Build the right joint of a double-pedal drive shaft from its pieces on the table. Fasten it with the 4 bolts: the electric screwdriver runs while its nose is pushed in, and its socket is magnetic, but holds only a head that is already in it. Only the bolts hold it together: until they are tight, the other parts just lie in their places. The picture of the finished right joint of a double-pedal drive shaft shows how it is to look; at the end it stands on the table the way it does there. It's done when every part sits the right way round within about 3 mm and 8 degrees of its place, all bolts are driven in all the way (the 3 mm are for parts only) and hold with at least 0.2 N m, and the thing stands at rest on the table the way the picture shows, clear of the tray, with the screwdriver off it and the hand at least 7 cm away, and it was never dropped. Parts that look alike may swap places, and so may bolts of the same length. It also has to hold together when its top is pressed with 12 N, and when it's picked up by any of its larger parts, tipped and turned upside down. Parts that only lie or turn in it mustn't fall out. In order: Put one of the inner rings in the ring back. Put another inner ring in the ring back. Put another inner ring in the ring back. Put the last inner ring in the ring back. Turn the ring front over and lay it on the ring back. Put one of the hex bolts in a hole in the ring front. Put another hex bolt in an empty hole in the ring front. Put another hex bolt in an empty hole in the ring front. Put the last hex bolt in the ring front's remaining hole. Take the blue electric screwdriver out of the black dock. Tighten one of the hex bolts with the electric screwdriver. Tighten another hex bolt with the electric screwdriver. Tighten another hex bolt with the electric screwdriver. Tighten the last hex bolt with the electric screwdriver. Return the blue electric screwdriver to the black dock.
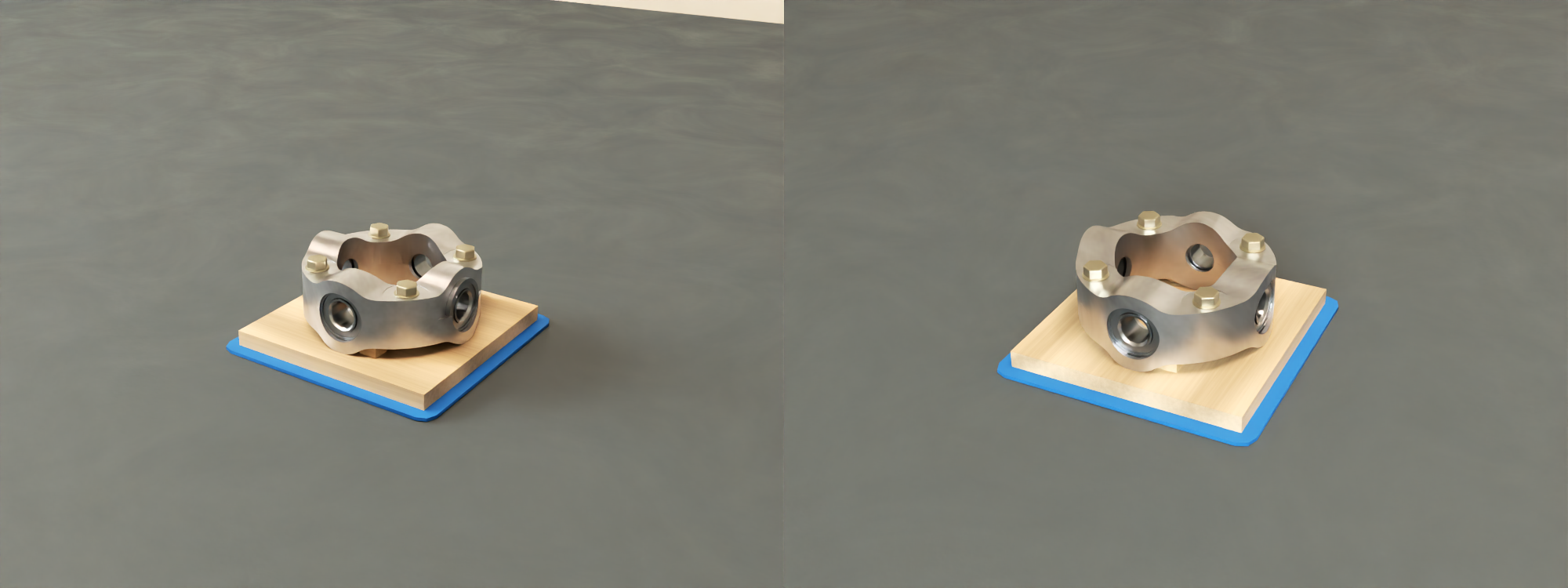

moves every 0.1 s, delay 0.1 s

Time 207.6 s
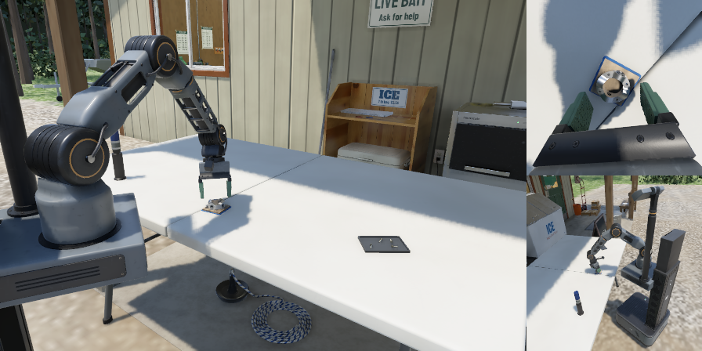C519 R465603517505596474403499478080e433495473

R511456488501475503500
R512463485501470504500
R513469483502469505500
R513476482502469505500
R512480482501469504500
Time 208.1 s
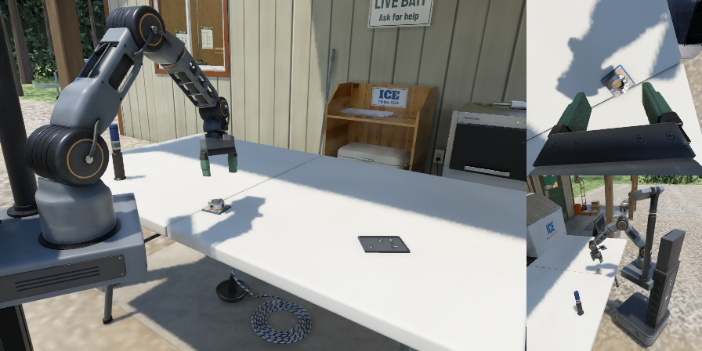C519 R471583510509598481424494435080e431482460

R512484482501469504500
R513485482501469504500
R513488482501468505500
R513491483502468505500
R514494483502469505500
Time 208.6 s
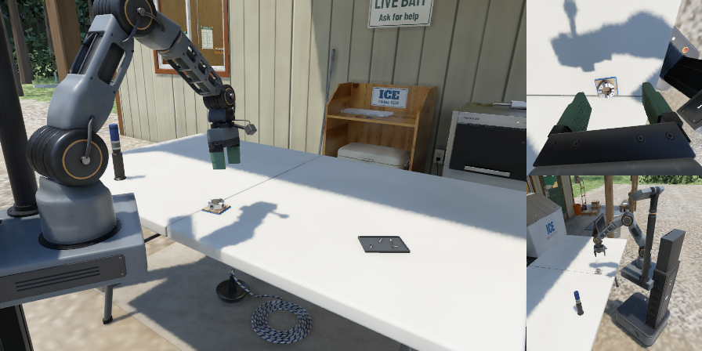C519 R477575501509599489472492404080e430477450

R513496482501469504500
R513499482501469504500
R513503482502469504500
R514509482502469504500
R514515482501469504500
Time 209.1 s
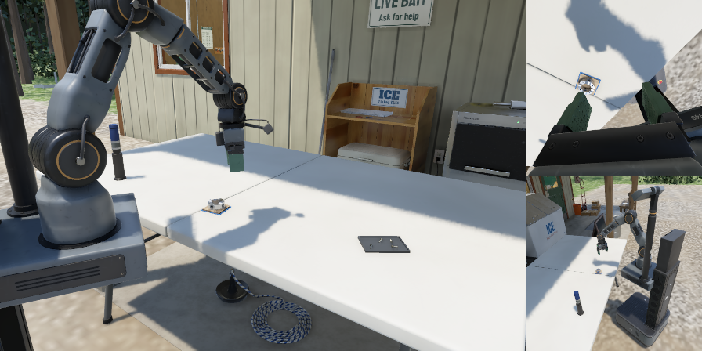C519 R484575491505600497527496404080e433476445

R512525485501472504500
R508534488501477503500
R504531492501486502500
R502521496500494501500
R501511499
